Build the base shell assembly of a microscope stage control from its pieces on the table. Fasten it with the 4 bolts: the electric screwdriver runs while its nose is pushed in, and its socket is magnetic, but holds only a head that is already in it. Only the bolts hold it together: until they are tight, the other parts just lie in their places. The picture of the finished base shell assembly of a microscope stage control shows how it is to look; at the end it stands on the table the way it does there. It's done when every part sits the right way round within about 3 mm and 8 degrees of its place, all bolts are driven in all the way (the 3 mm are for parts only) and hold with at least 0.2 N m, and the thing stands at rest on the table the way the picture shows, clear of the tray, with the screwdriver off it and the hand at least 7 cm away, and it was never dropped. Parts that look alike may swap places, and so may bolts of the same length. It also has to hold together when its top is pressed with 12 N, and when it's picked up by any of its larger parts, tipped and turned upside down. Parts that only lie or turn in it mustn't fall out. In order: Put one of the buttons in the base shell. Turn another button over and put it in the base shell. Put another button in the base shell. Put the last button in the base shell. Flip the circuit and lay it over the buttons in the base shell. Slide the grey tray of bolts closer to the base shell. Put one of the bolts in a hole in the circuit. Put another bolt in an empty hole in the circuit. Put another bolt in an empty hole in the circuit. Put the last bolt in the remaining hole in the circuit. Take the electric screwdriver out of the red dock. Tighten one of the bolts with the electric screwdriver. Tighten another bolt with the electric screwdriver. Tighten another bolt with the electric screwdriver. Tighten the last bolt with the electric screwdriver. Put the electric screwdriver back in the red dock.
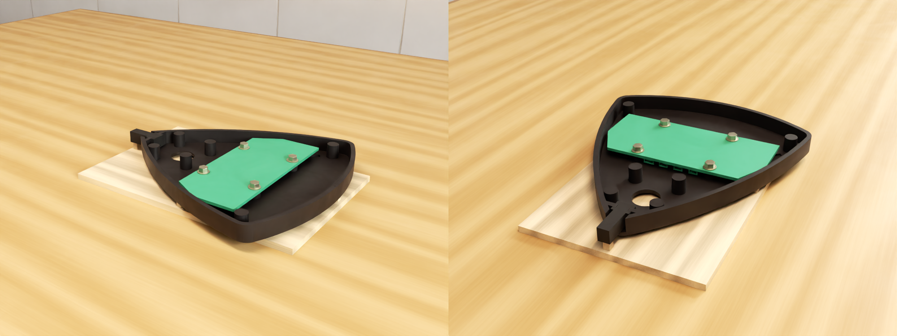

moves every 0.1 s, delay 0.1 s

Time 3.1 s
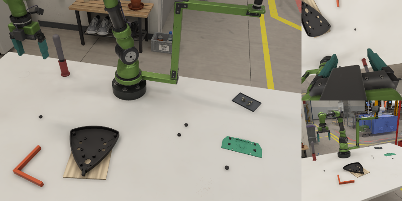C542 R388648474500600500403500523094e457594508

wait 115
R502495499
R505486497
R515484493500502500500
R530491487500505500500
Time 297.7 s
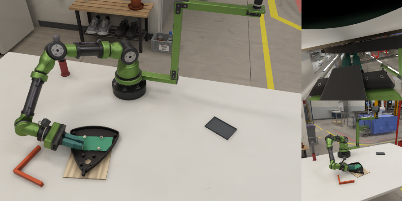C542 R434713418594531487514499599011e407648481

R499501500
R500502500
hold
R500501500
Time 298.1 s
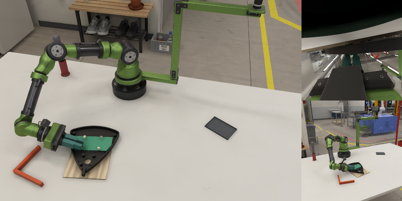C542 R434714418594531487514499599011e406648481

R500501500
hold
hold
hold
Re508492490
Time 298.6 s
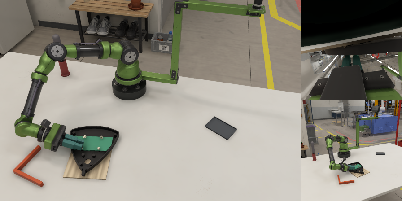C542 R434714418594531487514499599011e406649481

hold
hold
hold
hold
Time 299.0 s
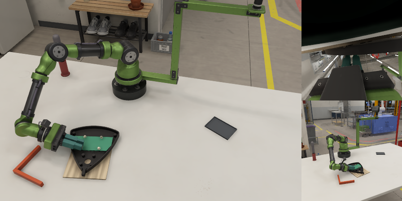C542 R434714418594531487514499599011e408647478

hold
hold
hold
hold
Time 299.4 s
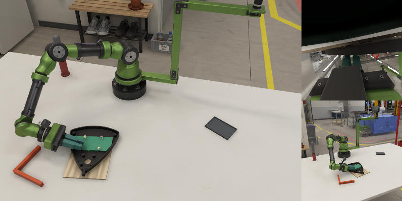C542 R434714418594531487514499599011e408647478

hold
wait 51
R500500500500500500515
R500500500500500500506
hold
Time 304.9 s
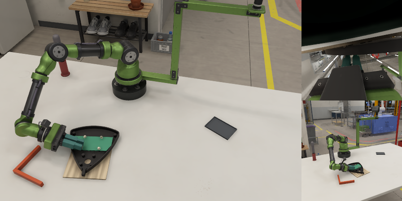C542 R434714418594531487514499599011e408647478

hold
R500495500
R500484501
R498472504500500502500
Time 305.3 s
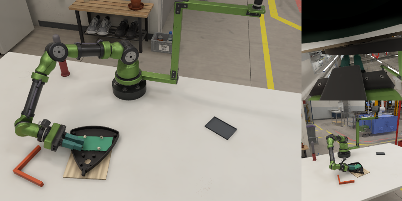C542 R434713418594531487514499599017e409646478

R495464512500500505500
R493462522500500508504
R492466531500499510500
R490472538501499511512e525455520
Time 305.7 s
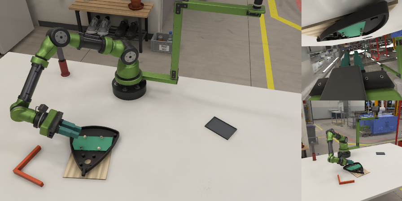C542 R432699423591538487514500599017e413631485

R488478542501499512500e533457513
R487481544501498513519e534463513
R487483546501498513500e531468516
R488485546501498513508e531472516
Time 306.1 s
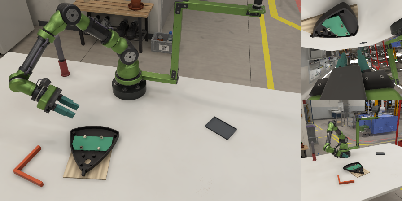C542 R427688441583555488513502599037e426613493

R488487547501498514500e533476514
R488489548501498514508
R487490549501498514500e530483515
R486492550502498514506
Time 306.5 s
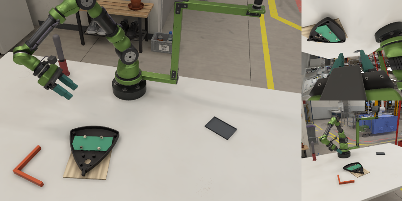C542 R422682459571569489511504599051e440601501

R486493549502498514500
R486493548502498514500
R486494548502498514500
R486495549502498514500e523494510
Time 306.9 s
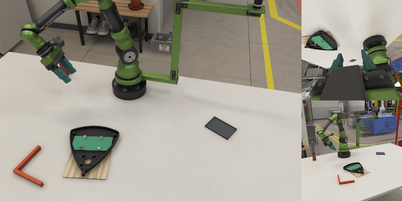C542 R415678483553585492508504600059e452596508

R486496548502498514500
R486497548502498513500
R484497549502498513500
R484497549502498513500
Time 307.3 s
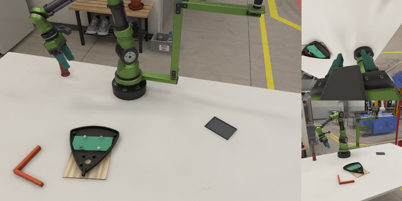C542 R409677504534594495505504600059e462593513

R483497548502498513500
R483498547502498513500
R483499547502498512500
R483502547502499511500
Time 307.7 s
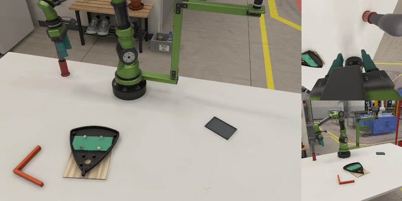C542 R401676526515599497501502600059e466593516

R481505546502499509500e485502497
R480509538502499507500
R477516523e466506486
R479520510
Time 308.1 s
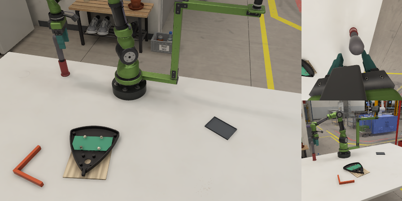C542 R393678545501600500499500600059e460594516

R484516501e473508487
R490511499
R493508498
R495506499
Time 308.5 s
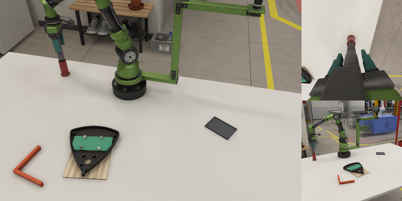C542 R386685547500600500499500600059e448597510

R497503500
hold
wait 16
R500500500500500500460
R500500500500500500460
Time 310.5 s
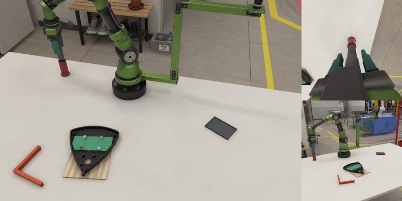C542 R385686547500600500499500600059e446598510

R500500500500500500460
R500500500500500500460
R500500500500500500461
hold
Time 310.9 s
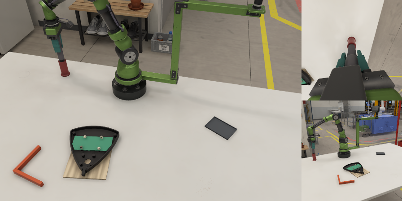C542 R385686547500600500499500600035e446598510

R500497500
R501489499
R501478499
R501467499
R501461499
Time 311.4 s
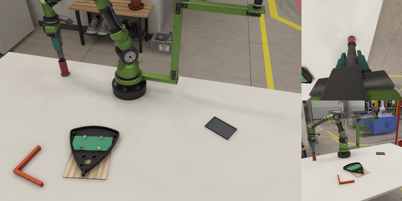C542 R385682547500600500499500600035e448597510

R500461500
R500463497500499500500
R504465487500496500500
R510469475499492500500
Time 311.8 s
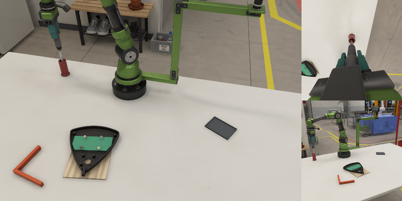C542 R385665546500600500499500600035e455595512

R514477465499488500500
R516486458500486500500
R516492455500485500500
R517495455499484500500
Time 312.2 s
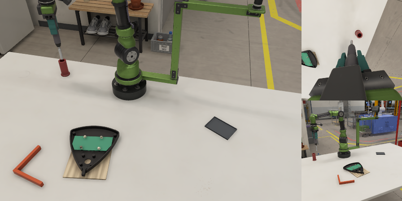C542 R391655532500600500482500598035e468593518

R518496455499483500500
R519497455500484499500
R519497455500484499500
R519497455499483500500
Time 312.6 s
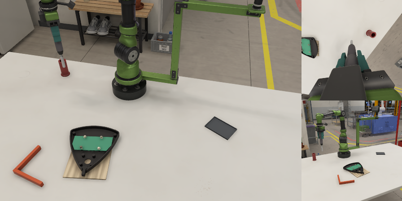C542 R399653512500600500458500591035e476593525

R519499454499483500500
R518500454500483500500
R518500454500483500500
R519500454499483500500
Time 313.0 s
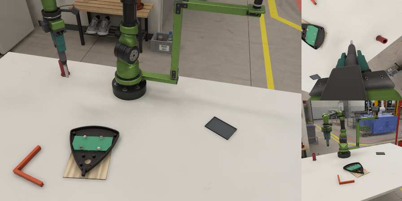C542 R407653494500600500439500579035e478594527

R518501453499483500500
R518502454500484500500
R518503455500484499500
R518504456499484500500
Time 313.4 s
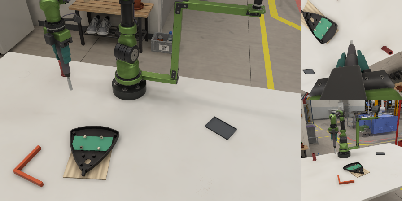C542 R416654471500600500418500558035e475593523

R519506456499484500500
R519508455500485500500
R518510455500485500500
R516513456499486500500
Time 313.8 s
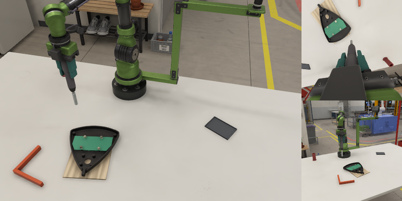C542 R425657451500600500407500536035e471593514

R515517460499488500500
R513520468499492500500
R507520481499496500500
R502517492
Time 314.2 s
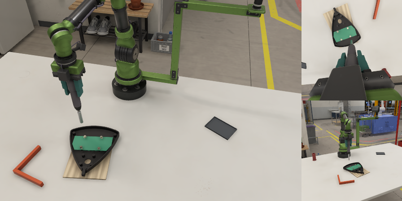C542 R432664434500600499402500519035e467594503

R499509498
hold
hold
hold
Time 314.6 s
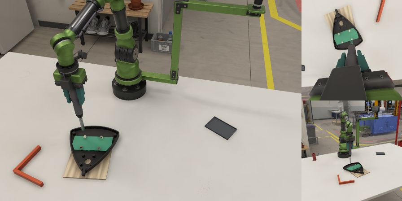C542 R433669432500600499402501518035e466594500

hold
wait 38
R500502500
R500510500
R500516501
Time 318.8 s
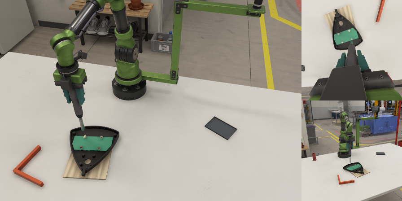C542 R433670432500600499402501518035e466594500

R499516501
R499513501
R500509501
R500506500
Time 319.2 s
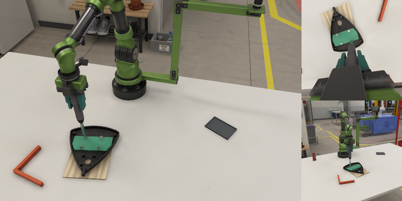C542 R433677432500600499402501518035e466595499

R500504500
R500503500
R500503500
R500503500
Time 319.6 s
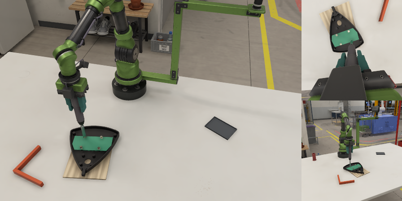C542 R433680432500600499402501518035e465595498

R500503500
R500505501501500500500
R500506501
R500506501
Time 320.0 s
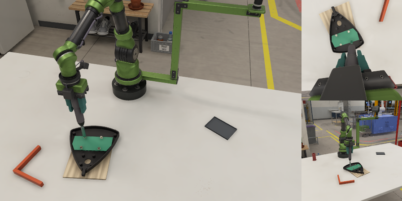C542 R433681432500600499402501518035e465595498

R500506502
R500506502
hold
hold
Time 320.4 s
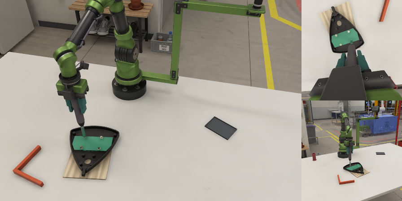C542 R432681432500600498402501518035e465595498

hold
hold
hold
hold
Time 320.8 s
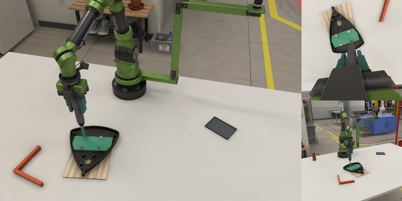C542 R432681432500600498402501518035e465595498

R500505501
R500504501
hold
R500504502
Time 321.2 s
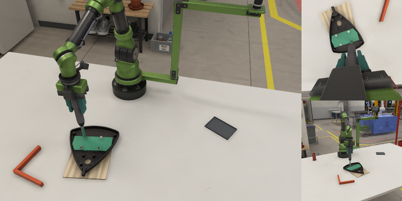C542 R432681432500600498402501518035e465595498

hold
hold
hold
R500503501
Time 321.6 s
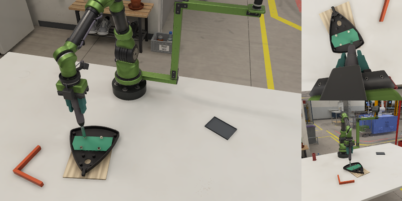C542 R432681432500600498402501518035e465595498

hold
hold
hold
hold
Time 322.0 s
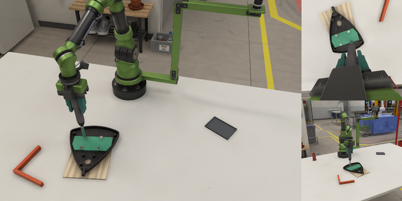C542 R432681432500600498402501518035e465595498

hold
R500502502
R500497502502500501500
R500493501503500501500
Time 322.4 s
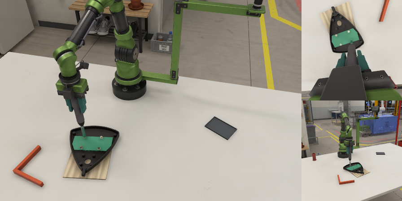C542 R432681432500600498402501518035e465595498

R500495500
R501498498
R501500498
R501501499
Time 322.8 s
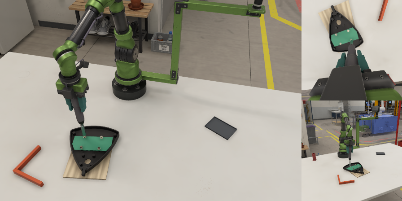C542 R433679432500600501402499518035e465595497

R500502500
R500503500
R500503501
R500505501
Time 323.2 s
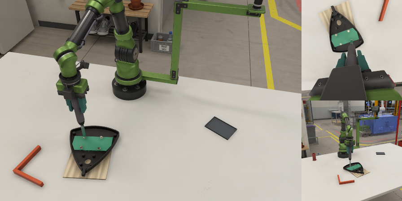C542 R433680432499600501402499518035e465595497

R499506501
R499506502
R499506502
R500506502501500500500
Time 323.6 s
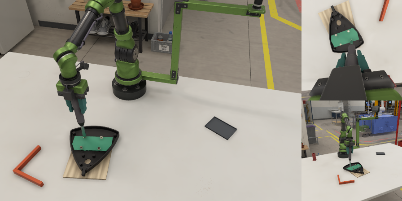C542 R433681432500600500402500518035e465595497

R500506502
hold
hold
hold
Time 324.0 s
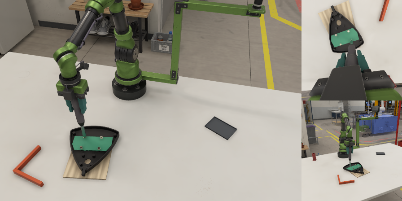C542 R433681432500600500402500518035e465595497

hold
R500497501
R501471500
R502453499
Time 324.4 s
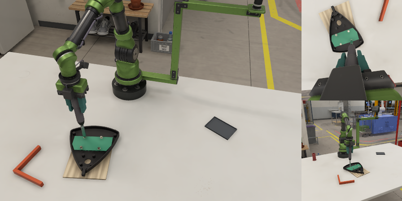C542 R433679432500600501402500518035e465595497

R501466499
R501489500
hold
hold
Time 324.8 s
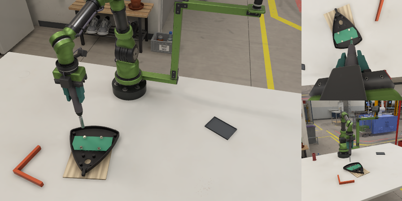C542 R433667432500600501402500518035e466594500

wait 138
R499500500
R499509499
R499520498
R498522497
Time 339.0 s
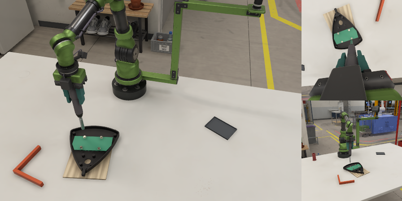C542 R433670431500600501402500518035e466594499

R498519498
R499513499
R500508500
R500504500
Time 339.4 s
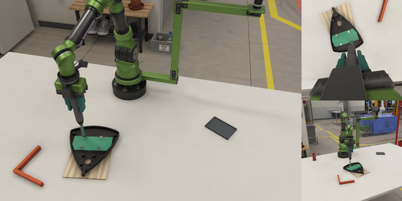C542 R432678431500600501402500518035e465595496

R500503500
R500503500
R500502500
R500503500
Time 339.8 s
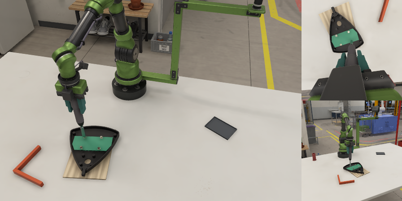C542 R432680431500600501402500518035e465595496

R500504501
R500504501
R500504501
R501505502
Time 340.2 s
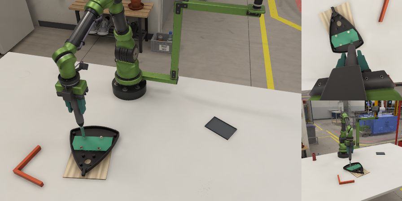C542 R432680431500600501402500518035e465595496

R501506502
R501506501
R501507501
hold
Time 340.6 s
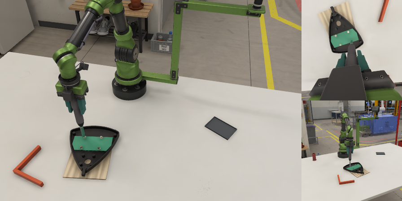C542 R432681431499600501402499518035e465595496

hold
hold
hold
hold
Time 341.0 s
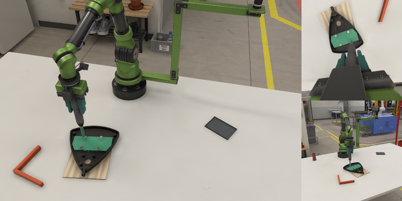C542 R432681431499600501402499518035e465595496

hold
hold
hold
hold
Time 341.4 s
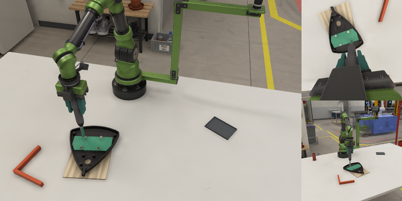C542 R432681431499600501402499518035e465595496

hold
hold
hold
hold
